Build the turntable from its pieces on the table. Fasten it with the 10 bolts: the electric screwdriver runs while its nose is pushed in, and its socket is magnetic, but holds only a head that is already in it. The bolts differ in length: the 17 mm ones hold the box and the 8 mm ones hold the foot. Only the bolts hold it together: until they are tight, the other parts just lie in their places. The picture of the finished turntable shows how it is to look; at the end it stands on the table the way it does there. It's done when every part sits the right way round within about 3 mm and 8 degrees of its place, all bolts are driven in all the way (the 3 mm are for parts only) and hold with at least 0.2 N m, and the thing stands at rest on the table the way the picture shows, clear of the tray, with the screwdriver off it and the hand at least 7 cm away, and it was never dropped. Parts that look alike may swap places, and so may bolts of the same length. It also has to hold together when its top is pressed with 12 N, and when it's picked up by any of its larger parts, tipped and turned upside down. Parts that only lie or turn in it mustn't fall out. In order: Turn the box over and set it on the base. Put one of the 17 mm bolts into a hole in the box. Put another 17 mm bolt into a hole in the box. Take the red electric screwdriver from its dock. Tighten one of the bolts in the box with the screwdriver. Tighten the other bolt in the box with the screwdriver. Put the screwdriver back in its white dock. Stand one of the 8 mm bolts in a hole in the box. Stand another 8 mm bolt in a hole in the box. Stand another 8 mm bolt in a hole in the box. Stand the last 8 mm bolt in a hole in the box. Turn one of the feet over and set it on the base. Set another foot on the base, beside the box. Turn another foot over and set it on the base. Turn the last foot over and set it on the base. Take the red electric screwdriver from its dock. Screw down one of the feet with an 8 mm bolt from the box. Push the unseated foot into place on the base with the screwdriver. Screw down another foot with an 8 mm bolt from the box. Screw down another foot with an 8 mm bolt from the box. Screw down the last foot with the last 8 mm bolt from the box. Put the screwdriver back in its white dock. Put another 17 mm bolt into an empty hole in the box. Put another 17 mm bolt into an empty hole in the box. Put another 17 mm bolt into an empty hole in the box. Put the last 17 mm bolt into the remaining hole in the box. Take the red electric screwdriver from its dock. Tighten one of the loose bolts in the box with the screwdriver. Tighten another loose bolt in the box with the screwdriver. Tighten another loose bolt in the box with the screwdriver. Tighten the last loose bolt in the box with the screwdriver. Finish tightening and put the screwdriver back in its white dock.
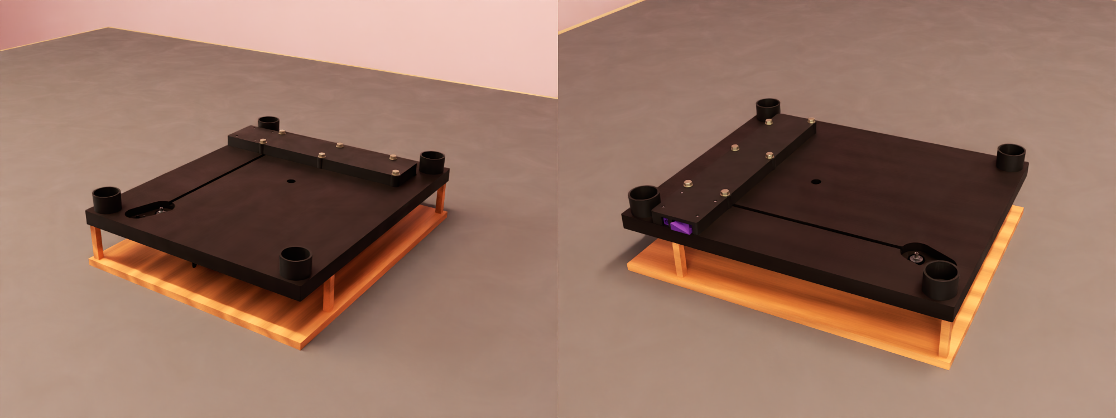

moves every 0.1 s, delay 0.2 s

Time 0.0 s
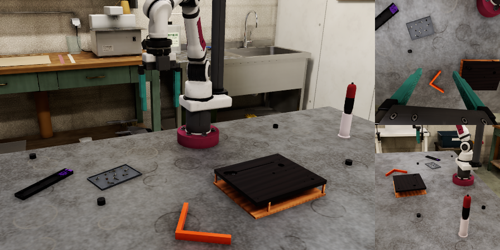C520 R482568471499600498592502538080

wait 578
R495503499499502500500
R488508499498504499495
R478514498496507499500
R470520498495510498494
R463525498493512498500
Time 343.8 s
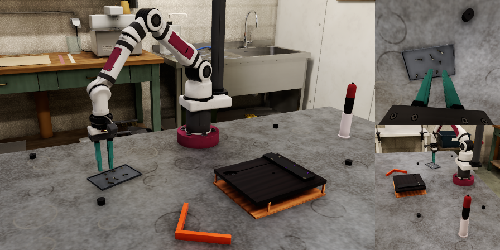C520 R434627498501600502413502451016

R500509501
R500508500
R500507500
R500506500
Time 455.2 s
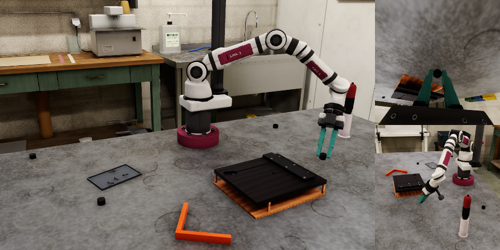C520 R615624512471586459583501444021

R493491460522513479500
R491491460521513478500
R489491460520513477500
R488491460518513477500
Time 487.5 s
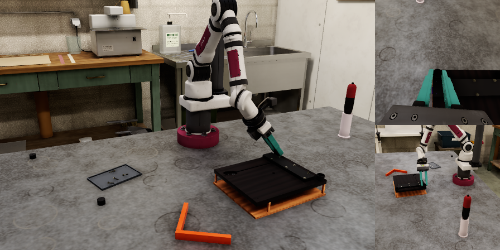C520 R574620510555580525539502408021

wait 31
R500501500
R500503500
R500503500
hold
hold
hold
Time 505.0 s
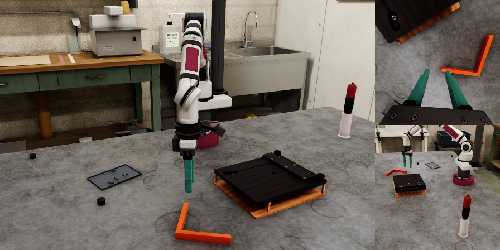C520 R497619454499600503488502401045

R445503500501507510500
R445502503502507510500
R446503506503507510500
R446503507502506510500
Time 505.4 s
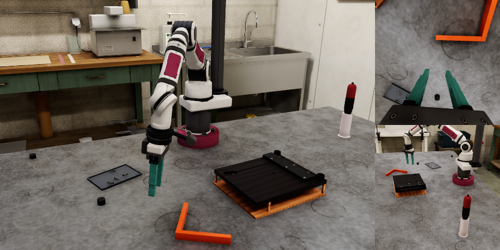C520 R473620453486599505477502403042

R448502509502506509500
R452502511503506509500
R460502509502505507500
R472501507501503505500
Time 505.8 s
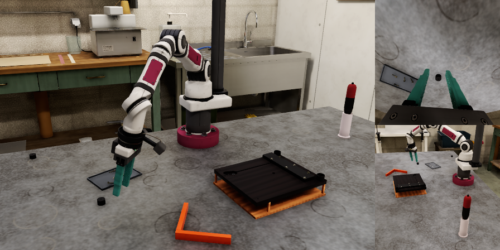C520 R450621456475596511467502406042

R484501505501501504500
hold
hold
hold
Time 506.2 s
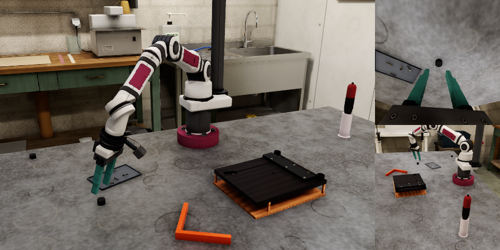C520 R437621459468594515462502408042

hold
hold
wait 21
R500500500500501500496
R500502499502501504500
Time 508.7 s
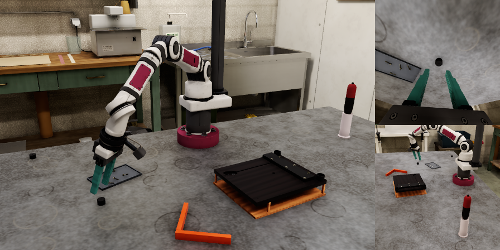C520 R437621459468593515462502408042

R500506499504500509493
R500512499506500515500
R500516499508500521500
R501517499508500520500
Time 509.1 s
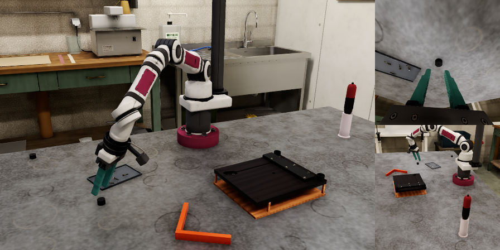C520 R437623459459589519461502408035

R501515498506499515500
R500511499503499508500
R500508500501500503475
R500505500
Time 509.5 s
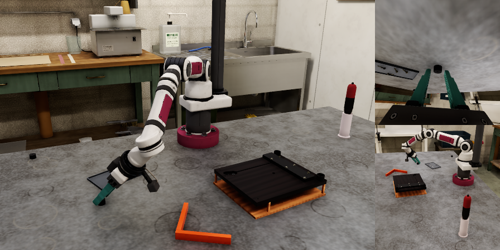C520 R438630458439574527461502408035

hold
hold
hold
hold
hold
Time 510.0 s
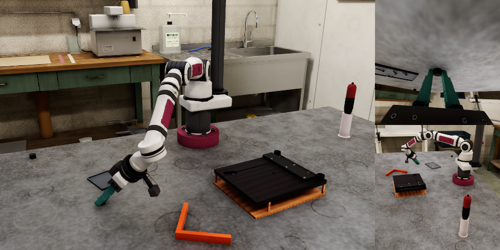C520 R438631458438573528461501408021

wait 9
R500499500
R500495500
R501491500499500498500
R502487502497502494500
R504487504495504488500
R507492507492506481500
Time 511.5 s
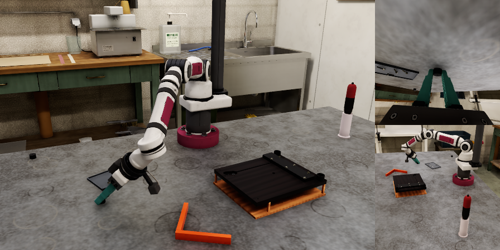C520 R438629458438574527461501408021

R510497510489507475500
R511499511486508472500
R512500511484508471500
R512501511483508471500
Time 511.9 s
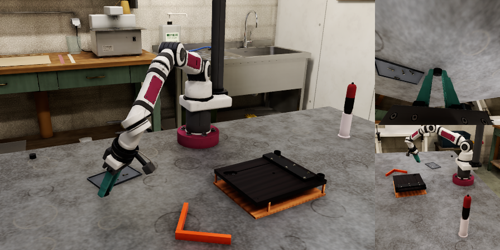C520 R441626462462590521454501411021

R512500511483508471500
R511500511482508472500
R511500510481508472500
R511500510480508473500
